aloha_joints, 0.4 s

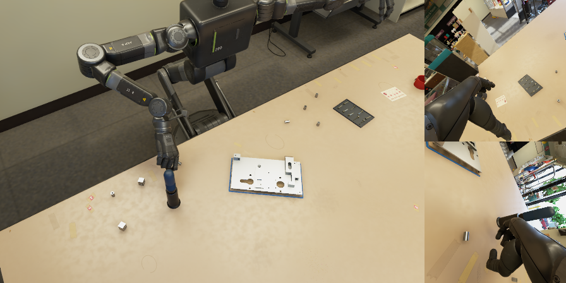R joints 48 97 -55 125 43 -56 42, 417 -481 44, 0 -37 -93, 100 -1 0, 13, tips 18 27 106, 17 67 108, 6 43 74, -10 40 66, -21 39 60. L joints 95 72 -26 96 80 -115 14, 414 468 368, 0 0 -100, -100 0 0, 96, tips 15 12 123, 21 -106 124, 4 -106 125, -13 -107 122, -28 -104 102. Torso joints 182. Base. Camera 1122 -729 1057, -54 35 -77, 54 84 0
[1.652, 1.262, -0.446, 1.670, 1.393, -2.002, 0.251, 1.00, 0.015, 0.012, 0.123, 0.021, -0.106, 0.124, 0.004, -0.106, 0.125, -0.013, -0.107, 0.122, -0.028, -0.104, 0.102, 0.838, 1.689, -0.956, 2.173, 0.749, -0.979, 0.741, 0.13, 0.018, 0.027, 0.106, 0.017, 0.067, 0.108, 0.006, 0.043, 0.074, -0.010, 0.040, 0.066, -0.021, 0.039, 0.060, 0.182, 0.000, 0.000, 0.000]

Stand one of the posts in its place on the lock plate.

[1.652, 1.262, -0.447, 1.670, 1.393, -2.001, 0.251, 1.00, 0.015, 0.012, 0.123, 0.021, -0.106, 0.124, 0.004, -0.106, 0.125, -0.013, -0.107, 0.122, -0.028, -0.104, 0.102, 0.862, 1.683, -0.945, 2.176, 0.853, -1.028, 0.982, 0.13, 0.017, 0.027, 0.106, 0.017, 0.067, 0.108, 0.006, 0.043, 0.074, -0.010, 0.040, 0.066, -0.021, 0.039, 0.060, 0.182, 0.000, 0.000, 0.000]
